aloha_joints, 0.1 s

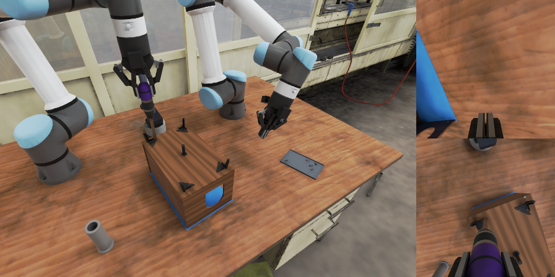R joints 40 -14 101 87 90 56, 271 -66 1116, 0 0 -100, 27 96 0, 34. L joints -18 -14 133 111 67 -36, 424 300 913, -1 -41 -91, 28 88 -39, 2. Camera 861 -183 1394, -67 38 -64, 50 87 -2
[-0.314, -0.243, 2.317, 1.932, 1.177, -0.627, 0.02, 0.699, -0.243, 1.761, 1.516, 1.564, 0.976, 0.39]

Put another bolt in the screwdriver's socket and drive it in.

[-0.309, -0.293, 2.346, 1.925, 1.116, -0.757, 0.00, 0.699, -0.246, 1.772, 1.528, 1.564, 0.977, 0.28]
